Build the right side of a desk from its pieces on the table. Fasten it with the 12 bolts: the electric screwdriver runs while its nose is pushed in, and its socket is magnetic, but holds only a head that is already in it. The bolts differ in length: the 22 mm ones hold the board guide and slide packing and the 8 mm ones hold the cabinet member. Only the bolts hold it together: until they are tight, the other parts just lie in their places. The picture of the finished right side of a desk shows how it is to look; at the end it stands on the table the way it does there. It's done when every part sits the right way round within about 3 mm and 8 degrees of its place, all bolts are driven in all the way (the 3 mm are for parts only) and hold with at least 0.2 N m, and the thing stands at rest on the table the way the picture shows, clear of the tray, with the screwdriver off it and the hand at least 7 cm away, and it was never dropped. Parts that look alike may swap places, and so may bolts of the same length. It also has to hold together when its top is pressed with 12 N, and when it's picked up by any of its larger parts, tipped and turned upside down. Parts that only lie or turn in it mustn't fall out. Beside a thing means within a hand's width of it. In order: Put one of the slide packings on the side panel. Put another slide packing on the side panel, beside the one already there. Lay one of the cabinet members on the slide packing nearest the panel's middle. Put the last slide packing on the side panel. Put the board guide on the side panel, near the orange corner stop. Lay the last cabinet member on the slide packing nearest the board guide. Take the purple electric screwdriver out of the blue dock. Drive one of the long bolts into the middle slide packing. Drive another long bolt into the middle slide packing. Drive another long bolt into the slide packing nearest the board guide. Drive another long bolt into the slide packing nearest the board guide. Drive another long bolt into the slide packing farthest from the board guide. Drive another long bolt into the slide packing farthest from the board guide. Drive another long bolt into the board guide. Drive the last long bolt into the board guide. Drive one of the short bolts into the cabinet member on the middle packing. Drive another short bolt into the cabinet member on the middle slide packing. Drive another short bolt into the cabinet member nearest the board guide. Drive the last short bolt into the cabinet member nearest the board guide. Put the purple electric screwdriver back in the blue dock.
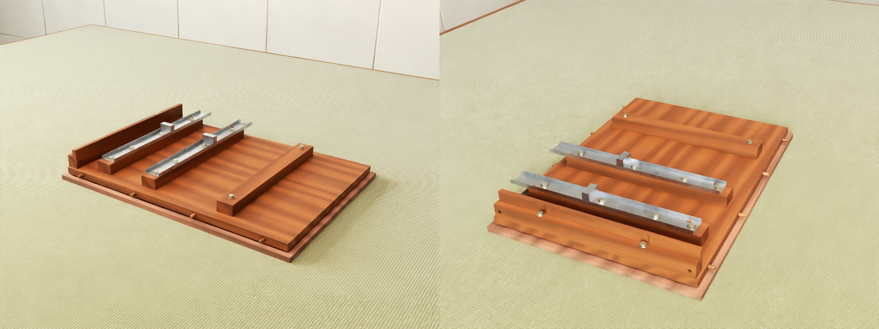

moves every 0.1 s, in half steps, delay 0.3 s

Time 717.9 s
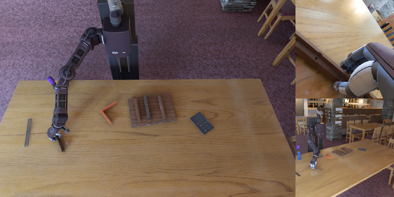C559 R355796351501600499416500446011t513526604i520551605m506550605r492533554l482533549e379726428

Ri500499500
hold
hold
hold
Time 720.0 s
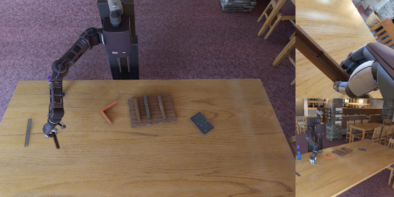C559 R354781351501600499416500446011t513526604i520550605m505549606r492534551l482534546e372715430

B484534500
Ri500499500 B479545500
B476551500
B476552500
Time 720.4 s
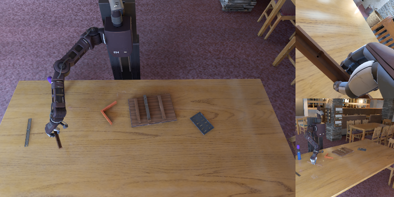C559 R361782355501600500416501446011t513526604i520550605m505549606r492534551l482534546e380715434

B478548500
B483538501
Rt499505499 B488527501
B494512500
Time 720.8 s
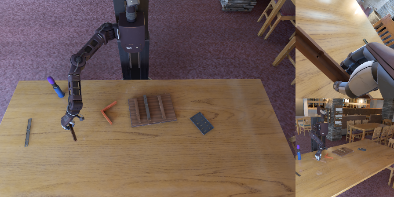C559 R383781367500600499416500446011t513526604i520551605m505549606r492534551l482534546e401715445

hold
hold
Rt500504499
hold
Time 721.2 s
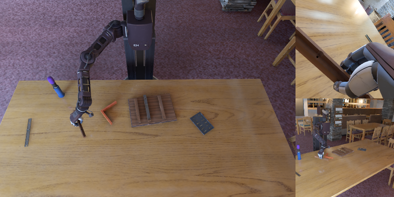C559 R390781370500600499416500446011t513526604i520551605m505549606r492534551l482534546e408716448

hold
hold
hold
hold
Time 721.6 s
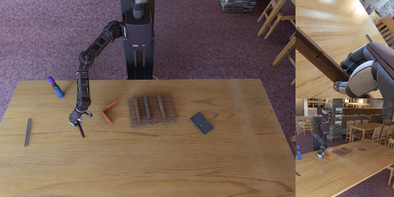C559 R390781370501600499416500446011t513526604i520551605m505549606r492534551l482534546e407715448

hold
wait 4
Ri499498499
hold
hold
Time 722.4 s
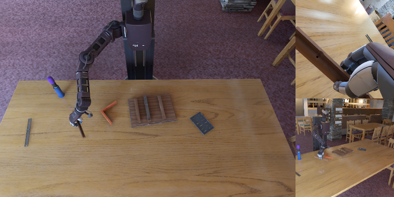C559 R390781370501600499416500446011t513526604i520551605m505549606r492534551l482534546e407715448

R506498504500496500500i500499500
R512498506500490500500
R520498510500482500500t500505499
R528496512500476500500
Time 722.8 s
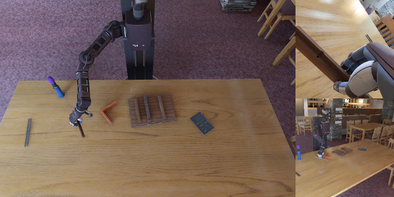C559 R390781370501600500416500445011t513526604i519551605m505549606r492534551l482534546e407715448

R536498515500468500500
R542498517500462500500
R546498519500458500500
R546496519500458500500
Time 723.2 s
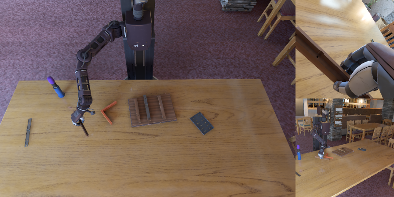C559 R395781372501600500426500433011t513526605i520551605m505549606r492534551l482534546e403713451

R544498517500458500500
R542498515500460498500e480488516
R544498517500460498500t499504499
R546498517500460498500
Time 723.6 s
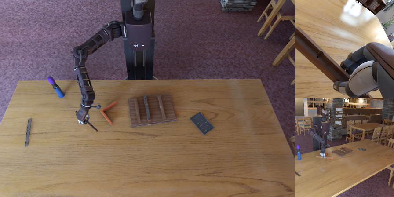C559 R403781375500600500447500415011t513526605i520551605m505549606r492534551l482534546e397711455

R546498519500458500500
R544498517500458500500
R542498517500460500500
R542498517500462498500
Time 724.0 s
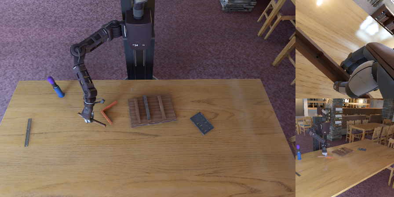C559 R412781378501600500473500404011t512526605i520551605m505549606r492534551l482534546e394710458

R542498517500462498500
R546498519500460500500e498492502
R546498517500458500500
R546500517500458500500t500505499
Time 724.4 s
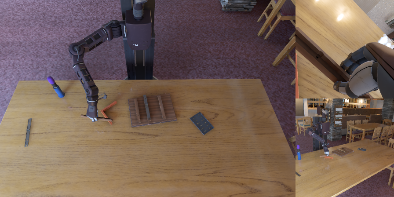C559 R420781381501600500499500400011t512526605i520551605m505549606r492534551l482534546e392709460

R544502517500460500500
R542498517500462500500e498510502
R544498517500460500500
R546498519500458500500
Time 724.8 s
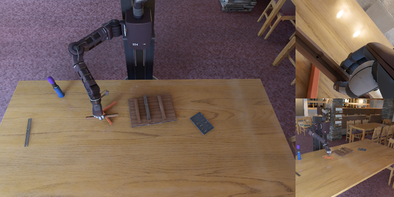C559 R429782384500600500527500404011t512526605i520551605m505549606r492534551l482534546e392708460

R548496517500458498500
R546498517500458500500
R546500517500458500500
R546500519500458500500
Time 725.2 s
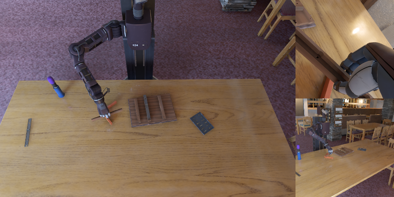C559 R438781387500600500552500415011t512526605i520551605m505549606r492534551l482534546e393710459

R544500519500460500500
R542498517500460500500
R542500517500460500500
R544500517500458500500
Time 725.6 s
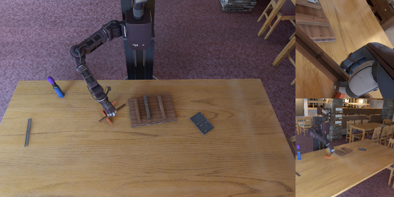C559 R446781391500600500574500432011t512526605i520551605m505549606r492534551l482534546e395713458

R544500517500458500500
R544500517500458500500
R544498517500460500500
R544498517500462500500
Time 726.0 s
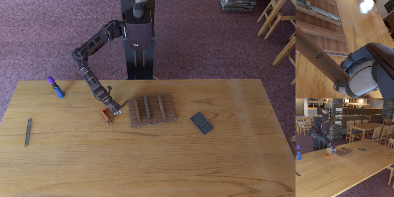C559 R454782394500600500589500455011t512526605i520551605m505549606r492534551l482534546e398717455

R542498517500462500500e528506480
R542498517500460500500
R544496517500458500500
R544498517500460500500
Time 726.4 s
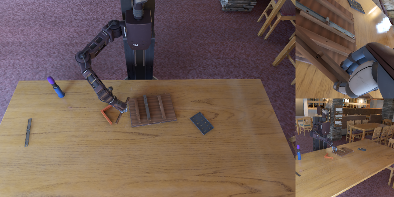C559 R463782397500600501598500481011t512526605i520551605m505549606r492534551l482534546e403719452

R540500515500466500500
R532500512500472500500
R522500508500480500500
R514500506500488500500
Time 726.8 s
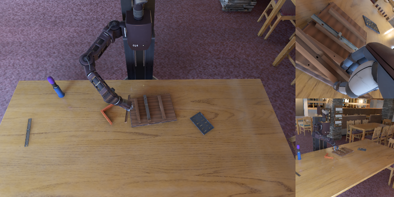C559 R471782400500600500600500507011t512526605i520551605m505549606r492534551l482534546e410721448

R506500504
hold
hold
R502498502
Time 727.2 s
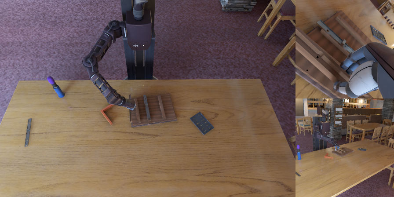C559 R474782401500600500599500517011t512526605i520551605m505549606r492534551l482534546e413722446

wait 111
R502500502500498500500
R502504502
R504510500500496498500
R504518498500494498500
R506524498500492496500
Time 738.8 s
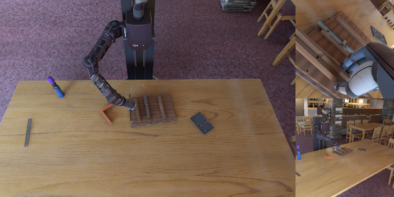C559 R474782401500600501598500517011t512526605i520551605m505549606r492534551l482534546e413723446

R504528500500492498500
R504526500500492498500
R504522500
R502514500
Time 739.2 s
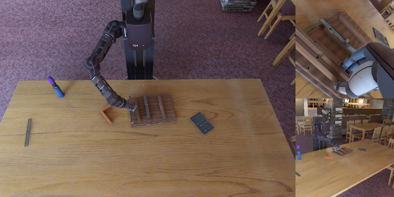C559 R474787401502600501598498522011t512526605i520551605m505549606r492534551l482534546e416726445

R502508500
hold
hold
hold
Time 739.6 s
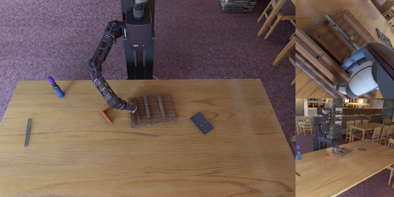C559 R475790400502600501597497524011t512526605i520551605m505549606r492534551l482534546e417729445

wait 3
R500500502
R500502502500498498500e500496498
hold
R502502502
R502502502
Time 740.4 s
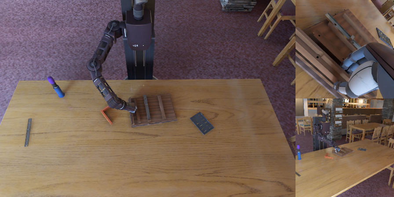C559 R475791400503600501597497525011t512526605i520551605m505549606r492534551l482534546e418728445

R502506502
hold
R502504502
hold
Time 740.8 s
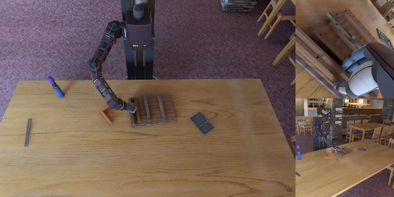C559 R475792400503600501597497525011t512526605i520551605m505549606r492534551l482534546e418729445

R502498502
hold
hold
hold
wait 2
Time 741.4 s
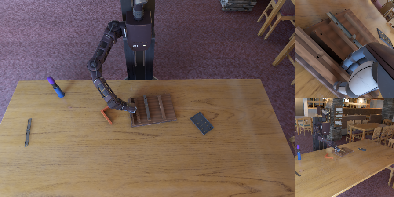C559 R475792400503600501597497525011t512526605i520551605m505549606r492534551l482534546e418729445

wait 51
Rt500504499m500498499
R498500500t500501500i500499500m500499500
R496500500500500498500t500499500i500501500m500501500
R496500500502500492500t500497500i500503500m500502500
R496500500504502486500t500498500
R498502500506502480500
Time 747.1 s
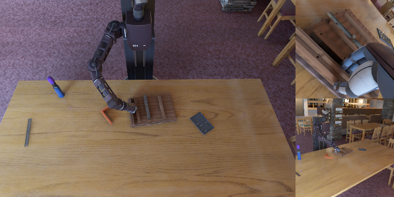C559 R474792400504600501597496525011t512526605i520551605m505549606r492534551l482534546e418729445

R498500500506500478500t500498500i500502500m500503500
R500498502504498482500m500504500
R500494502502500490500m500504500r500500501l500500501
R502486502500500498500t501500500r500499503l500499502
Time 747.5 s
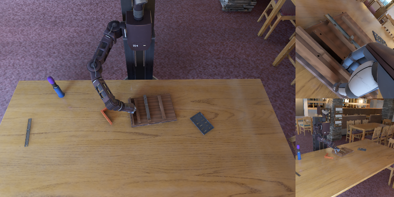C559 R474792400516599504596484524017t512524605i520554605m505552606r492534551l482534546e417733446

R502478502500500504500t500501500l500499503
R504468502498500510500r500500503
R504466502496500512500l500500502
R502464502496500514500
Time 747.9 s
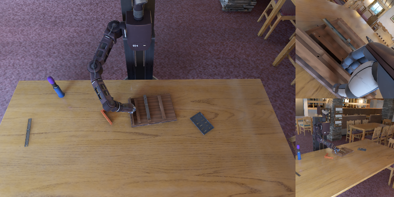C559 R474790400520598505595480524020t513522605i520555605m505556606r492534553l482533548e417733447

R502468504496500514500
R504472502496500514500
R504480502496500512500t500495500i500506500m501505499e500472494
R504486502498500508500t500488500i500513500m501512499
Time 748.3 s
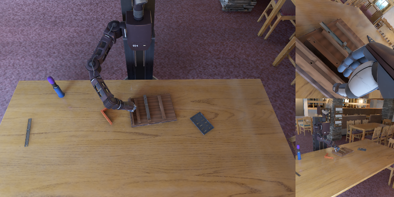C559 R474783400511599503596489525020t512523605i520555605m505556606r492534555l482533550e415727446

R502490502498500506500i500511500
hold
hold
hold
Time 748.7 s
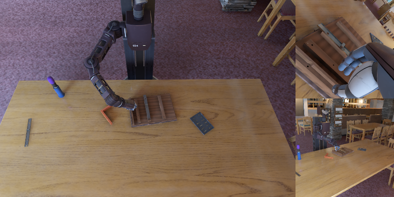C559 R474781400505600501597495525036t512516605i520564605m506564605r492534555l482533550e415723445

R502500502
hold
hold
hold
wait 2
